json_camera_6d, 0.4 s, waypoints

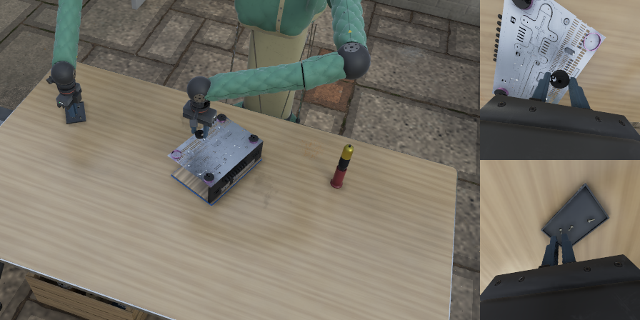R -674 -192 2069, -7 63 77, 27 -73 63, 9. L -145 -100 1844, -7 63 77, -91 -36 22, 36. Base. Camera 1554, 7 -64 -77
{"right": {"position": [-0.674, -0.192, 2.069], "rotation": [-0.959, -0.254, 0.122, 0.273, -0.730, 0.627], "gripper": 0.009}, "left": {"position": [-0.145, -0.100, 1.844], "rotation": [-0.417, 0.686, -0.596, -0.906, -0.362, 0.218], "gripper": 0.036}, "base": [0.000, 0.000, 0.000]}

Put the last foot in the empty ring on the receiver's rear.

{"right": {"position": [-0.674, -0.191, 2.069], "rotation": [-0.960, -0.250, 0.123, 0.271, -0.732, 0.625], "gripper": 0.009}, "left": {"position": [-0.223, -0.065, 1.825], "rotation": [-0.624, 0.573, -0.532, -0.778, -0.519, 0.354], "gripper": 0.031}, "base": [0.000, 0.000, 0.000]}
